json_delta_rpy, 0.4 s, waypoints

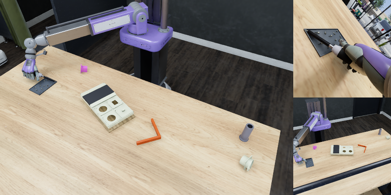R 731 -398 0, 0 -1 -100, 92 39 0, 0, tips 64 96 79, 21 43 86, 5 35 81, -11 34 77, -28 38 73. Base. Camera 1427 809 1021, -62 -33 -71, -48 88 1

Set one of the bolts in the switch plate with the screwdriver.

{"arm": {"position": {"x": 18.5, "y": -10.4, "z": 45.7}, "rotation": {"roll": -11.2, "pitch": -2.8, "yaw": 5.6}, "thumb": {"thumb_x": 0.0, "thumb_y": -0.8, "thumb_z": 0.7}, "index": {"index_x": 0.1, "index_y": -1.2, "index_z": -3.5}, "middle": {"middle_x": 0.0, "middle_y": -0.7, "middle_z": -5.6}, "ring": {"ring_x": 0.1, "ring_y": -0.5, "ring_z": -4.5}, "little": {"little_x": 0.0, "little_y": 0.2, "little_z": -0.6}}, "base": {"forward": 0.0, "left": -0.2, "turn_left": 0.0}}
